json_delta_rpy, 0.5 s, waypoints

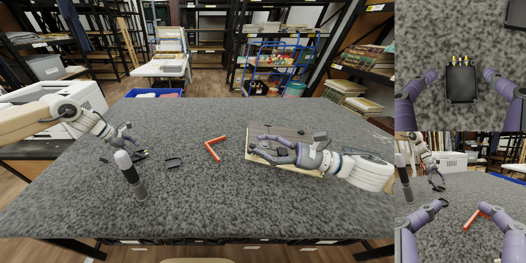R 421 -202 960, 50 86 -10, 86 -51 0, 52, tips 0 -35 146, 0 34 146. L 544 274 805, 25 -43 -87, -87 -49 0, 66, tips 0 41 146, 0 -41 147. Base. Head 0 39. Camera 121 -1 1257, 78 0 -63, 0 -100 0

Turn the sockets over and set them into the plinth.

{"right": {"position": {"x": 0.0, "y": -0.6, "z": -0.2}, "rotation": {"roll": -0.1, "pitch": -0.2, "yaw": 0.0}, "index": {"index_x": 0.0, "index_y": 0.2, "index_z": 0.0}}, "left": {"position": {"x": 0.0, "y": 2.0, "z": -26.0}, "rotation": {"roll": 0.1, "pitch": -0.4, "yaw": -0.2}, "thumb": {"thumb_x": 0.0, "thumb_y": -0.3, "thumb_z": 0.0}, "index": {"index_x": 0.0, "index_y": 0.1, "index_z": -0.1}}, "base": {"forward": 0.0, "left": 0.7, "turn_left": 0.0}}
